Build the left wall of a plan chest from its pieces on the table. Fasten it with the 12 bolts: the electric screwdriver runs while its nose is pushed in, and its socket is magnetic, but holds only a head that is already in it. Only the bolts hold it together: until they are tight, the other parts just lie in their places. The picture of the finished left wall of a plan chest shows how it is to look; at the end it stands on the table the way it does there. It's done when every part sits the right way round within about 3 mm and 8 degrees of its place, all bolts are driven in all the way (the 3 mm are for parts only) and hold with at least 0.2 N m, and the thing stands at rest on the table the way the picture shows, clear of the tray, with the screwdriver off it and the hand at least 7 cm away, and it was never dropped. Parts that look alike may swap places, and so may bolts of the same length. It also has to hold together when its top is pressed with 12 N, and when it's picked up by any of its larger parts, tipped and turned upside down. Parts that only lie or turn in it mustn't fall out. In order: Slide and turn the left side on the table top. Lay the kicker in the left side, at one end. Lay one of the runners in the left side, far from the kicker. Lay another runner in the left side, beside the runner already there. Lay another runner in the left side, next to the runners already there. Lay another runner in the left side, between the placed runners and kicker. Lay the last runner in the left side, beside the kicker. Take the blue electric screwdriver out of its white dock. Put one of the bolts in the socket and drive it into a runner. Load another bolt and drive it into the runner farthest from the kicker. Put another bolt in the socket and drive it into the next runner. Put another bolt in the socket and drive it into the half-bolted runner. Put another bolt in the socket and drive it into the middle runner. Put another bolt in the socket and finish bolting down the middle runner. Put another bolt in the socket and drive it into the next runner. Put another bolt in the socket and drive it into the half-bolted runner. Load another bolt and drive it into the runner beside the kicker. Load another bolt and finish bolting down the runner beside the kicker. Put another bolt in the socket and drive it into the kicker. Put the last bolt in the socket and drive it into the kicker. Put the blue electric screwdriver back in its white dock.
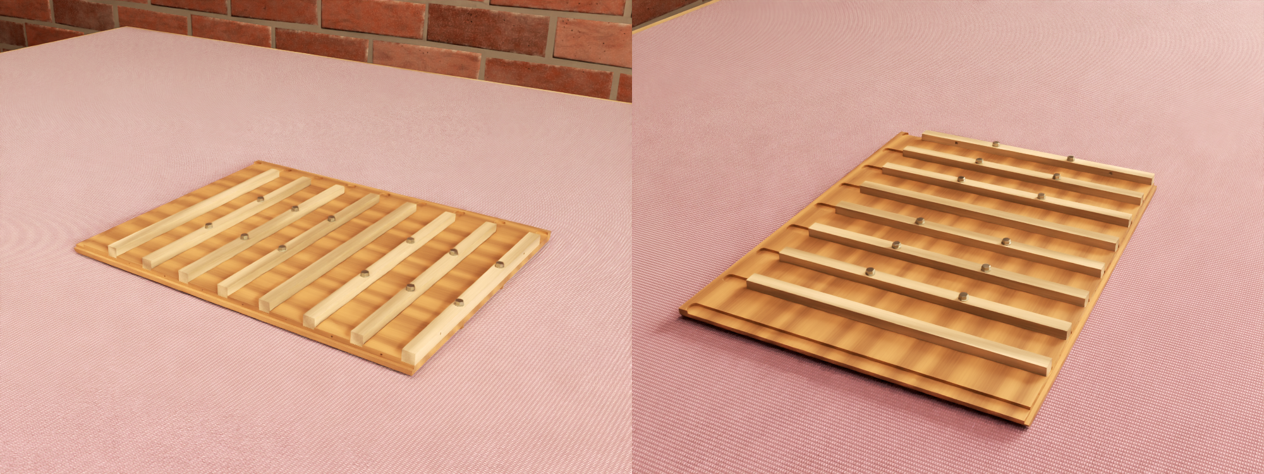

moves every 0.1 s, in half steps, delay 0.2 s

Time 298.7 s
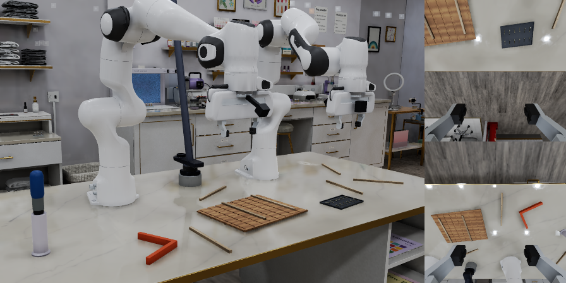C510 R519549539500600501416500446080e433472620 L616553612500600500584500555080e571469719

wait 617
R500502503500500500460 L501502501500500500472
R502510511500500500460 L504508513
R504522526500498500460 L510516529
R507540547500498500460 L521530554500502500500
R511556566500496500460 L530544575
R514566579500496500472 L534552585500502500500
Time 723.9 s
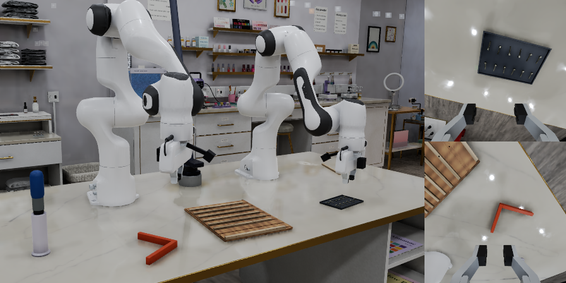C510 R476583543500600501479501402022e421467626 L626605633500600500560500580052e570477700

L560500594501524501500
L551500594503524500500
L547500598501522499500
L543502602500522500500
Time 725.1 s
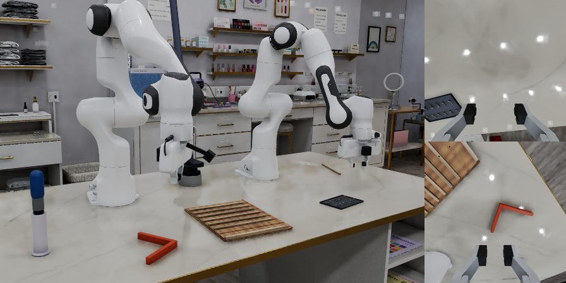C510 R476583543500600501479501402022e421467626 L655605695500600500592500539052e582470724

L500502610503512500500
L498502612501510499500
L492506611500510500500
L487508608500508500500
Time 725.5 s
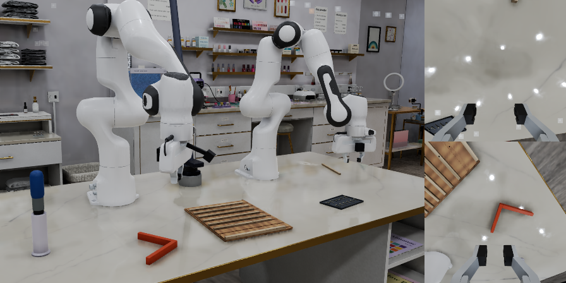C510 R476583543500600501479501402022e421467626 L656606721500600500596500527052e583468733

L483510604500506500500
L476512599501506501500
L469516597503506500500
L466518597501504499500
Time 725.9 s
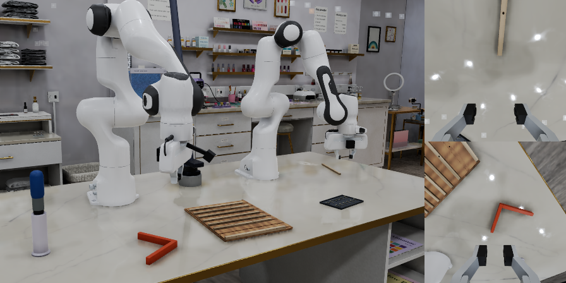C510 R476583543500600501479501402022e421467626 L654607743500600499598500520052e583467740

L463520597500502500500
L461522594501502501500
L458524586503502500500
L465520563503502500500
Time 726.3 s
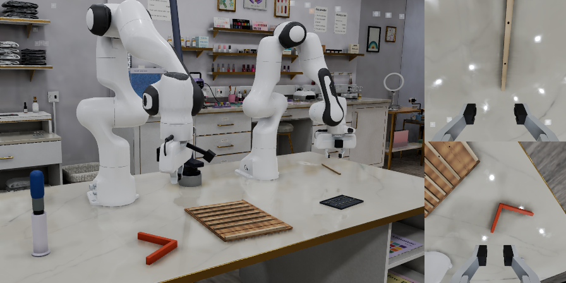C510 R476583543500600501479501402022e421467626 L647611764500600499599500516052e584468743

L477516540
L491508516501500501500
L498504504
hold
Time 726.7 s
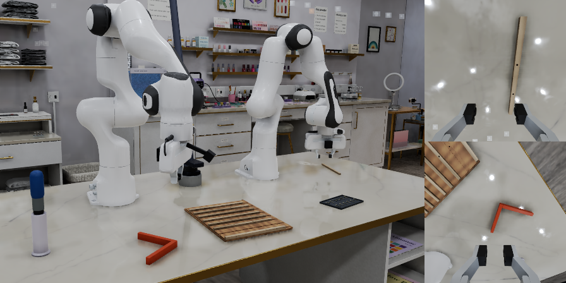C510 R476583543500600501479501402022e421467626 L640614777500600500599500514052e589470743

hold
L500500500
hold
hold
hold
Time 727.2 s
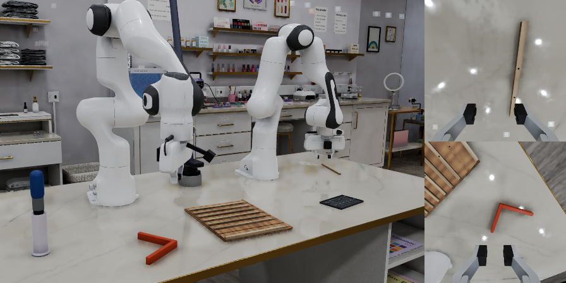C510 R476583543500600501479501402022e421467626 L640615778500600501599500514052e590470743

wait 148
L501500501500500500472
L510506502e518508487
L522512504
L537524505
L546532507
L539536505
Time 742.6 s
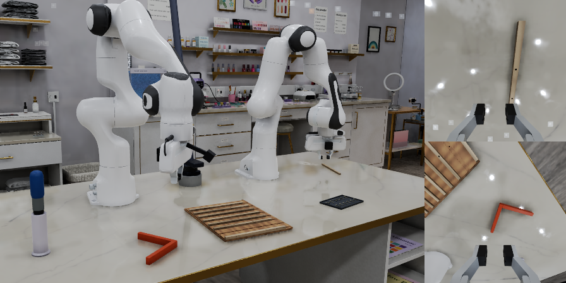C510 R476583543500600501479501402022e421467626 L642616778500600501599500514024e594471741

L527534503
L511530501
L503524500
L499518501
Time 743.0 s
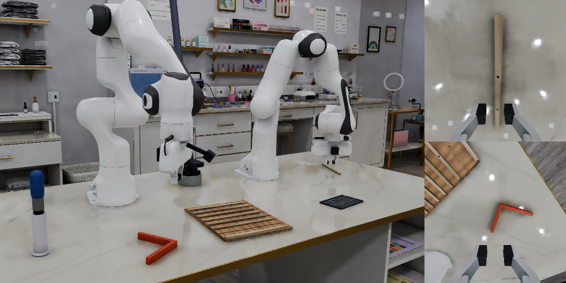C510 R476583543499600501479501402022e421467626 L650623780500600500599500514024e606478739

L499514501
L500510500
L501506499
hold
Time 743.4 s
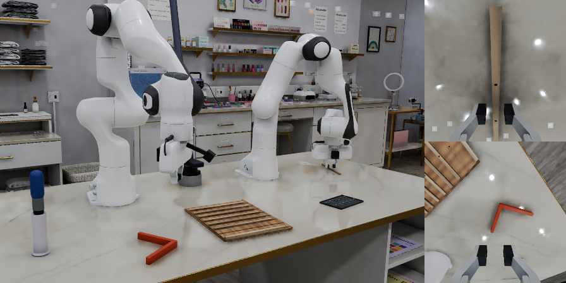C510 R476583543500600501479501402022e421467626 L650628780500600501599500514024e610481739

hold
hold
L500500500500498500476
hold
L500500503500500500500
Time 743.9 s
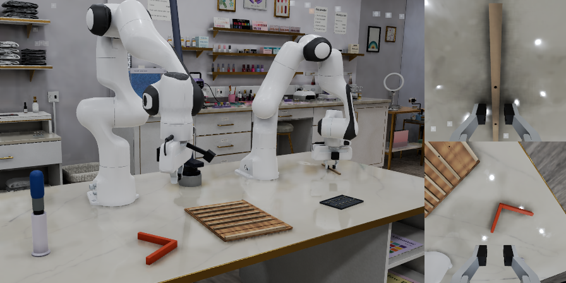C510 R476583543500600501479501402022e421467626 L650628779500600501599500514024e611482740

hold
L500500500
hold
hold
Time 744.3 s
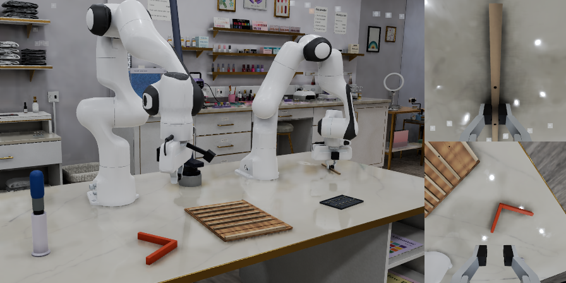C510 R476583543500600501479501402022e421467626 L650628780500600501599500515008e611482740

hold
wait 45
R505500506500498500500 L500496500
R513500515501496499500 L500492500
R529500536503488495500 L500478497
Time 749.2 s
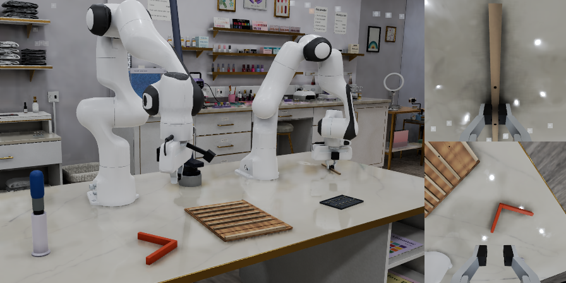C510 R476583543500600501479501402022e421467626 L650628780500600501599500515008e611482740

R545502553503482492500 L499466490
R556502565506478489500 L500460470499498501500
R557502570506476486500 L499464445498496504500
R558500571508476482500 L496470423498496504500
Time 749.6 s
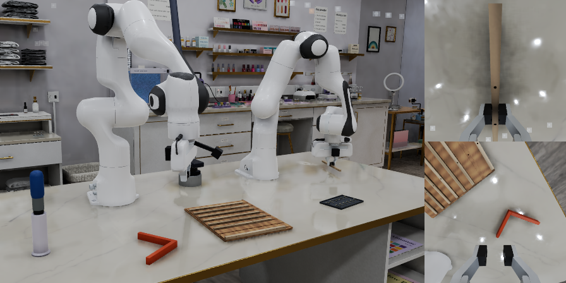C510 R483583552504600503489504401022e422467629 L650623778500600500599500515008e607479739

R560500573510476481500 L492478408497496505500
R560502576510474478500 L487484399494496508500
R562502579508474476500 L485486396494494511500
R562502576510476475500 L477490397494494511500
